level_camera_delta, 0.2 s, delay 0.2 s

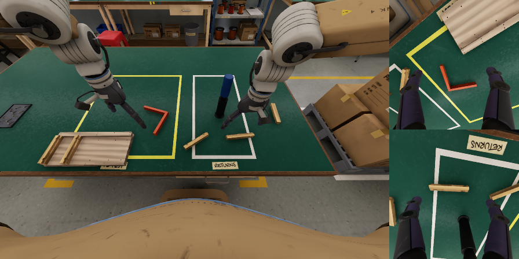R 183 410 286, 0 100 0, -99 0 -13, 126, tips 0 -75 146, 0 74 147. L -240 364 287, 0 100 0, -87 0 50, 126, tips 0 74 146, 0 -74 147. Base. Head 0 57. Camera 505, 0 84 54, 100 0 0

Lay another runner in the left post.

R508527498t500500500i500500500 L500500500i500501500 B500500500
